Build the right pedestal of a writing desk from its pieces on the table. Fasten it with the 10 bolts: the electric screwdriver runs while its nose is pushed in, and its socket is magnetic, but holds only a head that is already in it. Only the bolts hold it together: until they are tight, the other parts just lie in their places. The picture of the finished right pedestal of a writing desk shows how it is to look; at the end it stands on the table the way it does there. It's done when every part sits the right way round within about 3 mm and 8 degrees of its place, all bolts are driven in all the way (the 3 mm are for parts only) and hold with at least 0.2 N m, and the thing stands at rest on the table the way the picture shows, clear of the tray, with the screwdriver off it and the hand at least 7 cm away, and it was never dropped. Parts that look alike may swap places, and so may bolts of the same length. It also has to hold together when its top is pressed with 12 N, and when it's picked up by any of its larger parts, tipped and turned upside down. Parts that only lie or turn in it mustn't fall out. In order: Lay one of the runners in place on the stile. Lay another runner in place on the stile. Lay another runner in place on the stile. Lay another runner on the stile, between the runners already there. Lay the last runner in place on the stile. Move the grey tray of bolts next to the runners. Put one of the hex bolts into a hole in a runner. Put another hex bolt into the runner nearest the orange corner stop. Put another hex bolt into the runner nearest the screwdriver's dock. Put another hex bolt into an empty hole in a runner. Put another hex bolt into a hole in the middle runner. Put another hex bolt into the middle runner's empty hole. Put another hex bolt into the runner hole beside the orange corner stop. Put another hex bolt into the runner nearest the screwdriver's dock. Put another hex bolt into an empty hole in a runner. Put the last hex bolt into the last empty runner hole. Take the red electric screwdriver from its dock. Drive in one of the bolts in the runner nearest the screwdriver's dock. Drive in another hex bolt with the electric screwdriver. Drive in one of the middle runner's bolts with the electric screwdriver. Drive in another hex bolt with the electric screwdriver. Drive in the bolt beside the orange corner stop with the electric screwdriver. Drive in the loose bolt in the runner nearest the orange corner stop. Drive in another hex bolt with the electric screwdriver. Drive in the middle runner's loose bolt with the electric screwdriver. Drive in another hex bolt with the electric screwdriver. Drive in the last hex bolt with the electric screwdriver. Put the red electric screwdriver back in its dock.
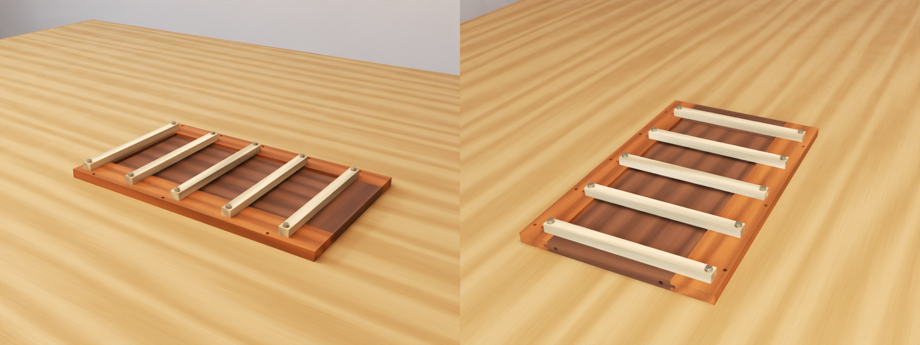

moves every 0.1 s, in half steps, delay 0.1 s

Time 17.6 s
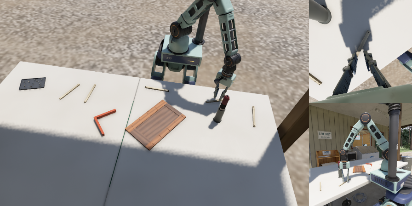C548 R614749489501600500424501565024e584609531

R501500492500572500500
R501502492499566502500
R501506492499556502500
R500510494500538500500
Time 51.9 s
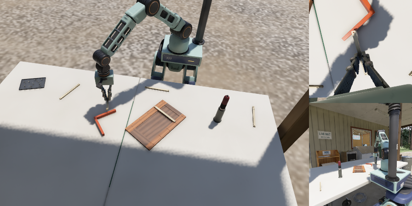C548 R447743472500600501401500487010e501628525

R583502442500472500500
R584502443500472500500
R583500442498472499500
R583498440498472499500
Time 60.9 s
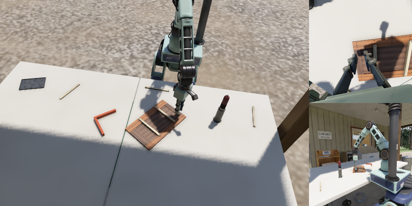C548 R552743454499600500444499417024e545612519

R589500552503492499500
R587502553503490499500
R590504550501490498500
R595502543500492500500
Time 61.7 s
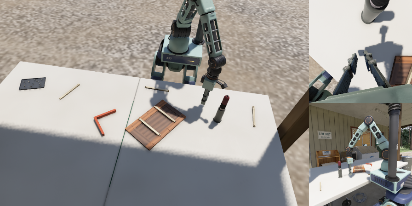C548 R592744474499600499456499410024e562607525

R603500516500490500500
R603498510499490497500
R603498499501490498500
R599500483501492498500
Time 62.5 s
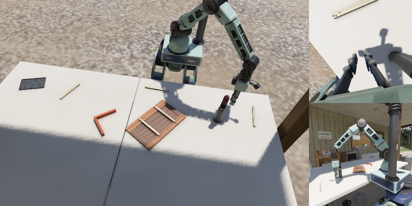C548 R636743472498600501469500405024e583619516

R588506450498492499500
R584508455498494499500
R573510462499494497500
R555514470
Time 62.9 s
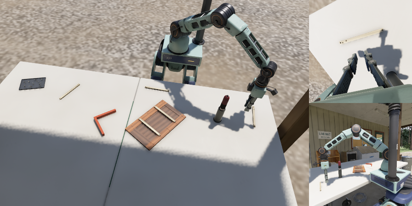C548 R655744461498600501474500403024e594632509

R533516481498498499500
R515514489
R506512496
hold
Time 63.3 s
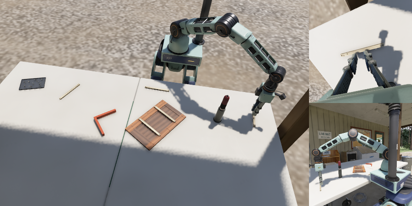C548 R663747457498600501476500403024e600641507

hold
hold
hold
hold
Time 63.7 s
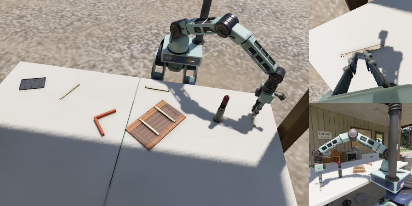C548 R663748457499600500476500403024e600641506

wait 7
R498502499
R496504500
R496508500
R496510500501500498500
R496510500
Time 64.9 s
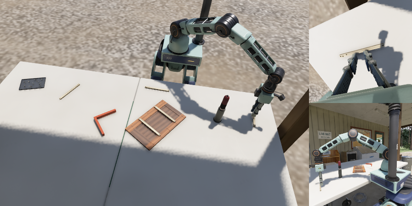C548 R663749457499600500476500403024e600641506

R498508499
R500508500
R500508500
R498506499
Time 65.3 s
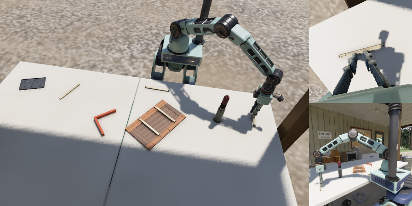C548 R662751456500600500476500403024e599642506

R496504500
R495504502
R493504502
R490506503
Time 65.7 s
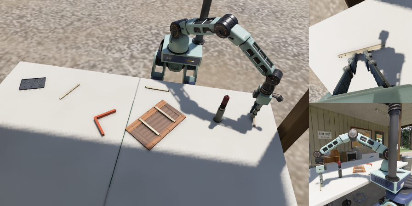C548 R662751457500600500476500403024e599641506

R489508502
R489508502
R489508502
R491506501
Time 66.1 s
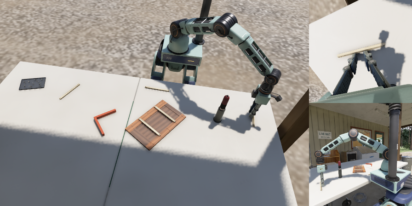C548 R660751457500600500476500403024e598640506

R491500501
R493496502
hold
hold
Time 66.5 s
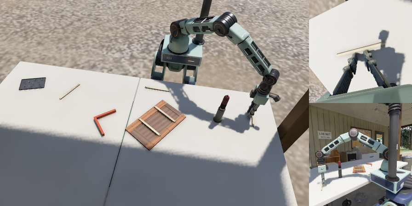C548 R658751457500600500476500403024e597639506

R500500500
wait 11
R500498500
R500494500
R502490501
R507488498
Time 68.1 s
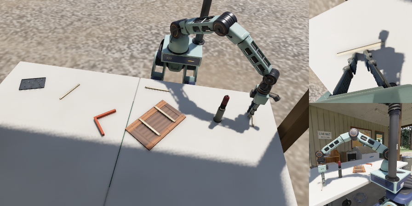C548 R658751457499600500476500403024e597639506

R510492497
R511498498
R508502497
R503506497
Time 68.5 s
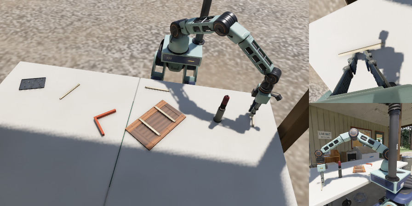C548 R660749457500600500476500403024e598639506

R500508500
R499508502
R497504501
R493502502
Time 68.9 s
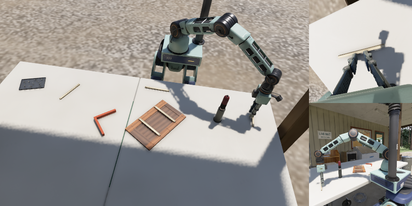C548 R660750457500600500476500403024e598640506

R490504503
R489504502
R489504502
R489504502
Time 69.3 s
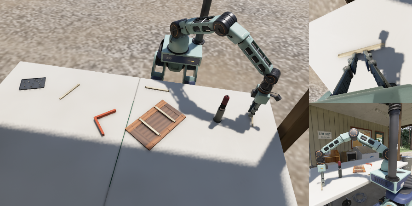C548 R659750457500600500476500403024e597639506

R489502502
R489498502
R490498503
hold
